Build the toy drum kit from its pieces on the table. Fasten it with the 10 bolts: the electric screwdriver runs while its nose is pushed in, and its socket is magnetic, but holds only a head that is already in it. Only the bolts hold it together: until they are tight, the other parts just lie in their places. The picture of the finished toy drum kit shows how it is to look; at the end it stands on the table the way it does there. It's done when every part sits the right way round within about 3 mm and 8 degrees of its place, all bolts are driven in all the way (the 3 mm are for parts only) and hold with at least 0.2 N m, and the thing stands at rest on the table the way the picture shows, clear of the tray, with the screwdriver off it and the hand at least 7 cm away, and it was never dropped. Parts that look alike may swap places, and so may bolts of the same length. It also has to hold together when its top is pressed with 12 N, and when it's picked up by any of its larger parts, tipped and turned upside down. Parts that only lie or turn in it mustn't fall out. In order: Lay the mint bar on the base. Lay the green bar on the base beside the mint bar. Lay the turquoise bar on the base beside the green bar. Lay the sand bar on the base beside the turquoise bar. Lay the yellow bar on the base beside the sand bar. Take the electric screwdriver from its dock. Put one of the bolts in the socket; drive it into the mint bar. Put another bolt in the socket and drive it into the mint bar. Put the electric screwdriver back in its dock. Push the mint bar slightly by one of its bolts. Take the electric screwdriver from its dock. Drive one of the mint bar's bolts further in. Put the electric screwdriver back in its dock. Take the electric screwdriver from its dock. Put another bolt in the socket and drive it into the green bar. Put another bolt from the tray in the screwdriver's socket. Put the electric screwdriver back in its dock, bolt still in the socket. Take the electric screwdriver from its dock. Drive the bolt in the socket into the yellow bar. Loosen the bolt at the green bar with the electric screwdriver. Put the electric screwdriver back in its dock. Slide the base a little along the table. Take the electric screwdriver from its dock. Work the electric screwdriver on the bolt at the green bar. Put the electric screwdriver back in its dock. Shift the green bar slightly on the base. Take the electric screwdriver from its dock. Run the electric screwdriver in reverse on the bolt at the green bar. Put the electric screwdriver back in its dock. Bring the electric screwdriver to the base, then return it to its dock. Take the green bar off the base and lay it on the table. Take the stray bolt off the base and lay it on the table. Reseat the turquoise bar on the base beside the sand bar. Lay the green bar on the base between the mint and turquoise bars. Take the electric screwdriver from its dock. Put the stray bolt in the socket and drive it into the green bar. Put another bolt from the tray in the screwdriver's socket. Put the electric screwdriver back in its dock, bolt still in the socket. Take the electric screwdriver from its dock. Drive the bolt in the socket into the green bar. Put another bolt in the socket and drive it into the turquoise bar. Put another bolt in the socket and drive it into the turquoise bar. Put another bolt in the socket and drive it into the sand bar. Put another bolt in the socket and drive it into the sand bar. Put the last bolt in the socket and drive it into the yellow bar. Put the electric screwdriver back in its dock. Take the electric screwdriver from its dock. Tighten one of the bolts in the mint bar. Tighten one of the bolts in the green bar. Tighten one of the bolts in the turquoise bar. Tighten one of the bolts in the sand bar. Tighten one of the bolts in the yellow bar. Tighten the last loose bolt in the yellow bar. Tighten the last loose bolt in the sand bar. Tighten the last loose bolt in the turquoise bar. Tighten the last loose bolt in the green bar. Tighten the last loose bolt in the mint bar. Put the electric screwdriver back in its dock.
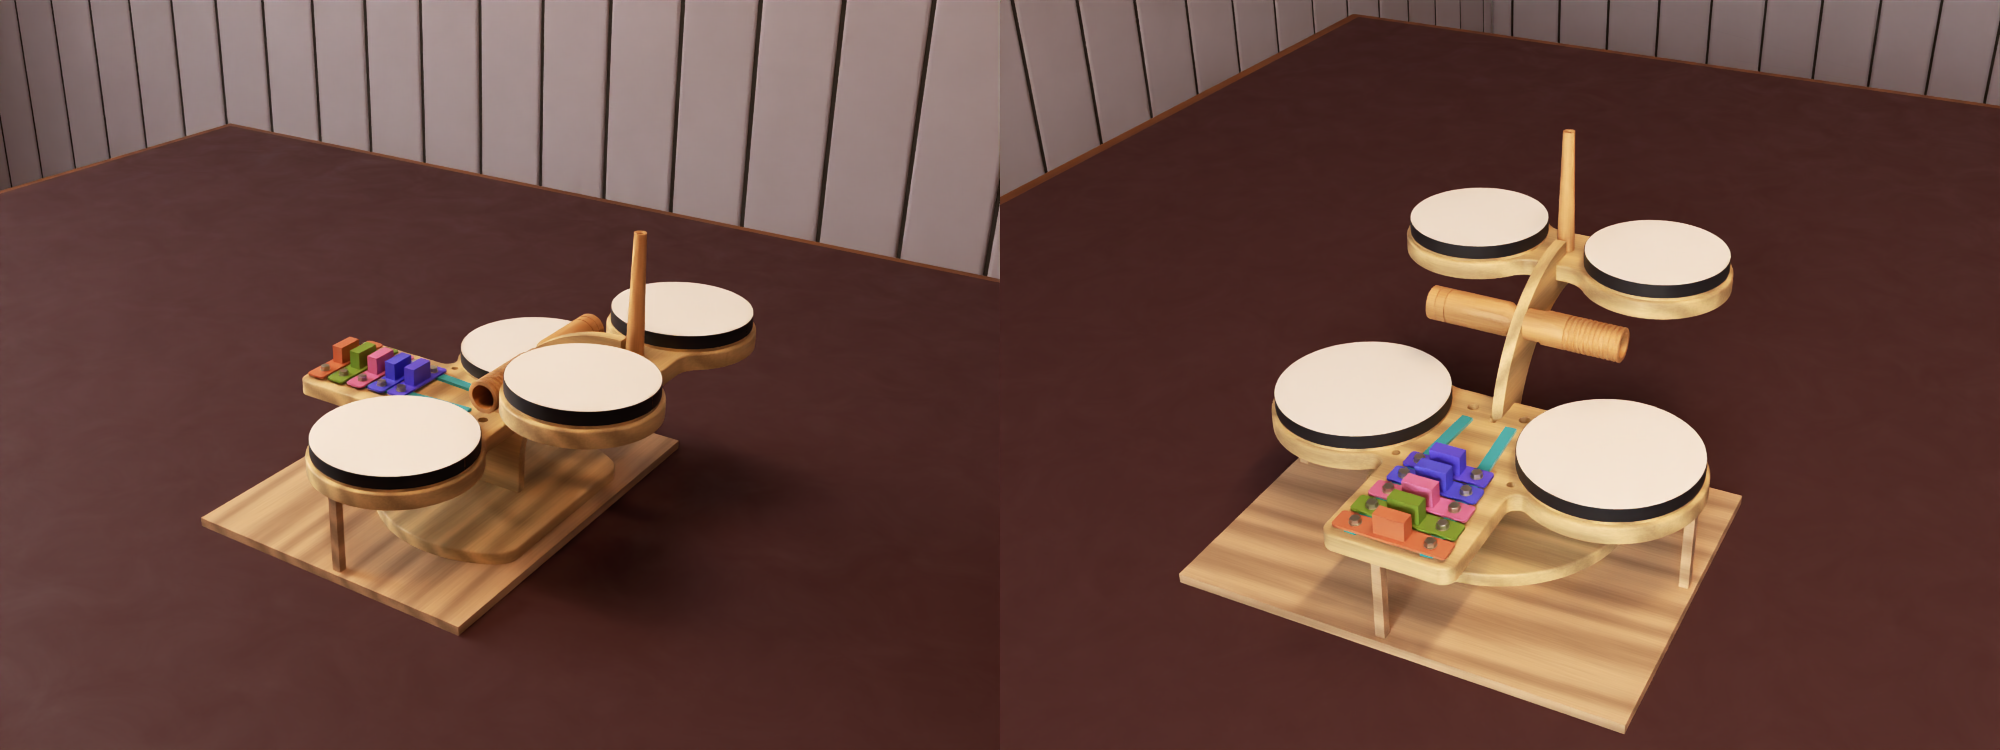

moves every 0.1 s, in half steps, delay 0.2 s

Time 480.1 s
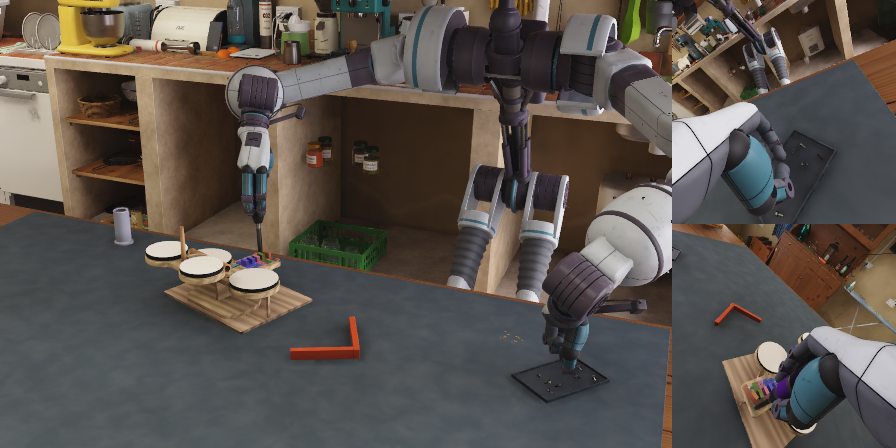C521 R456648659497600502489501401025t522534653i533579654m509580654e448615795 L602688558504600503496503400000t524455633i527428636m509446593e672602598

R503498501
hold
hold
hold
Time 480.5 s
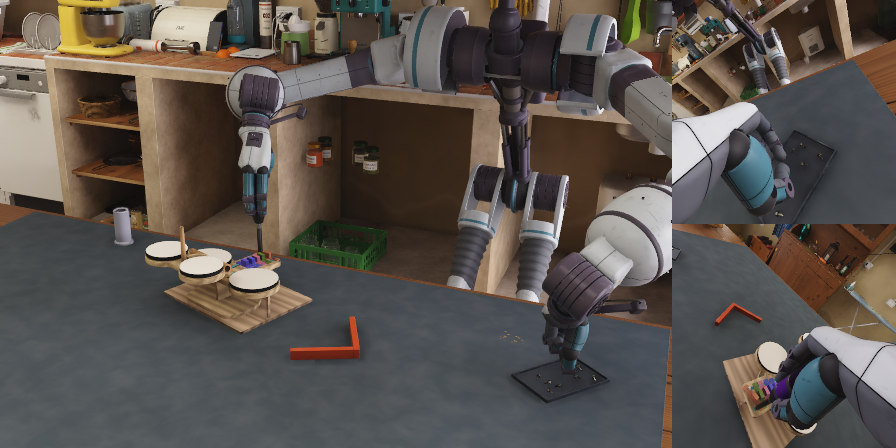C521 R456648659497600502489501401025t522534653i533579654m509581654e448615795 L602688558504600503496503400000t524455633i527428636m509446593e672602598

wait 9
R500500500
R500502500
R502506499
R502510499m499487495
R502512499
hold
R500508500
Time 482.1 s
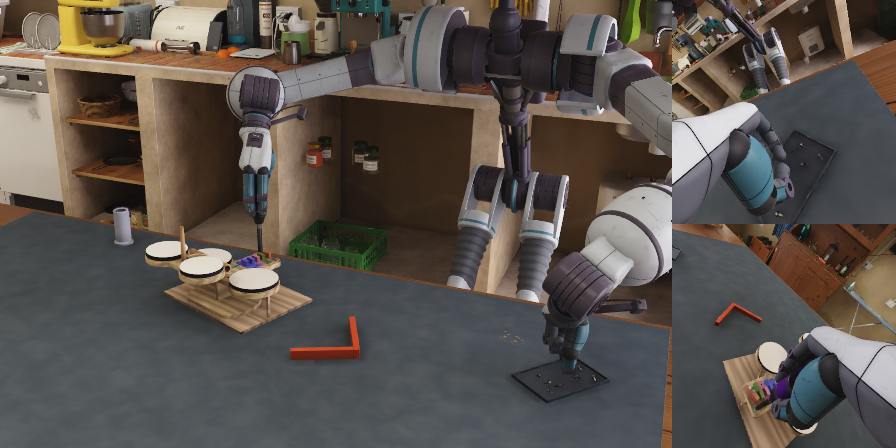C521 R456649659497600501489501401025t522534653i533579654m509580654e448615796 L602688558504600503496503400000t524455633i527428636m509446593e672602598

hold
R498508501
hold
hold
